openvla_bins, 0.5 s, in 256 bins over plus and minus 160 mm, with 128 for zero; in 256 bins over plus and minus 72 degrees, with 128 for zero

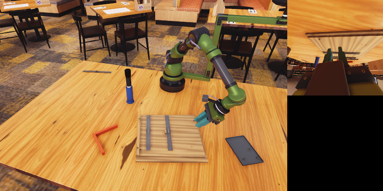R 262 128 891, -53 56 64, -1 74 -67, 22. Camera 720, -2 -80 -60

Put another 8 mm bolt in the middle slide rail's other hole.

206 161 88 129 164 88 60
